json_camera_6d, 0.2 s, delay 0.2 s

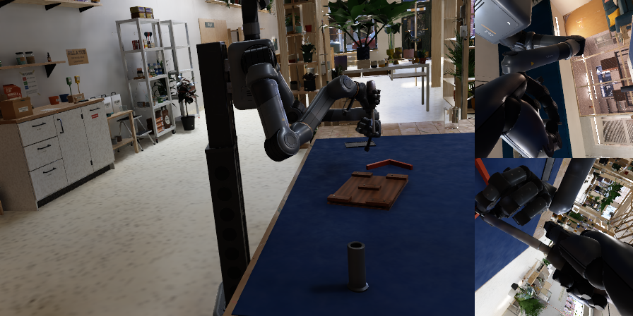R 565 -214 1625, 98 20 -6, 8 -14 99, 0, tips 69 94 79, 23 31 74, 6 27 63, -12 25 61. L 532 -94 1656, 22 28 -93, 89 34 31, 0, tips 17 -40 108, 24 -51 109, 6 -44 68, -13 -41 61. Base. Camera 576, -11 -96 -25
{"right": {"position": [0.565, -0.214, 1.625], "rotation": [-0.187, 0.971, 0.150, 0.085, -0.136, 0.987], "gripper": 0.000, "thumb": [0.069, 0.094, 0.079], "index": [0.023, 0.031, 0.074], "middle": [0.006, 0.027, 0.063], "ring": [-0.012, 0.025, 0.061]}, "left": {"position": [0.532, -0.094, 1.656], "rotation": [-0.406, 0.897, 0.174, 0.887, 0.341, 0.312], "gripper": 0.000, "thumb": [0.017, -0.040, 0.108], "index": [0.024, -0.051, 0.109], "middle": [0.006, -0.044, 0.068], "ring": [-0.013, -0.041, 0.061]}, "base": [0.000, 0.000, 0.000]}

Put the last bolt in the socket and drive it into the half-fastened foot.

{"right": {"position": [0.565, -0.218, 1.624], "rotation": [-0.184, 0.970, 0.158, 0.084, -0.144, 0.986], "gripper": 0.000, "thumb": [0.067, 0.095, 0.079], "index": [0.023, 0.031, 0.068], "middle": [0.006, 0.031, 0.060], "ring": [-0.012, 0.028, 0.055]}, "left": {"position": [0.532, -0.094, 1.656], "rotation": [-0.405, 0.897, 0.175, 0.887, 0.340, 0.312], "gripper": 0.000, "thumb": [0.017, -0.043, 0.107], "index": [0.024, -0.047, 0.106], "middle": [0.006, -0.044, 0.068], "ring": [-0.013, -0.041, 0.061]}, "base": [0.000, 0.000, 0.000]}
